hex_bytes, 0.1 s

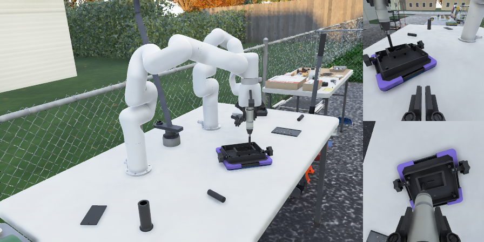R 287 447 1335, 1 100 -1, -99 1 14, 33. L 280 575 1604, -43 30 -85, -89 0 46, 5. Camera 677, -2 32 95, 100 7 0

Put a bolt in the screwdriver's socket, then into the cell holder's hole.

80080180E800800800FF98007F37FF8017E87F9EA8
